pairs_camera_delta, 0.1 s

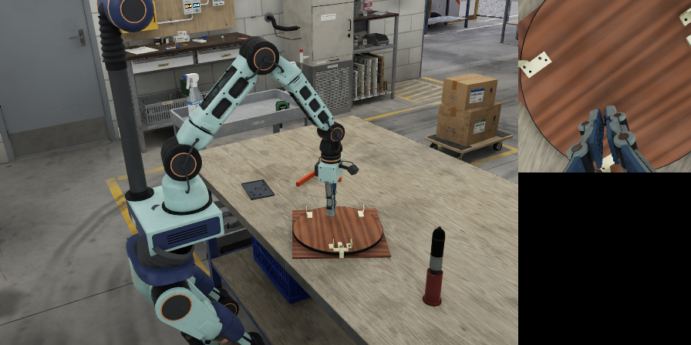R 242 125 1659, 6 91 41, -38 40 -83, 6. Base. Camera 1635, -6 -91 -41

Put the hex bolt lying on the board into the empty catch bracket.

position x=+0 y=+0 z=-3 rotation rx=+1.2 ry=+17.3 rz=+7.9 grip=-6 | base forward=+0 left=+0 turn_left=+0.0
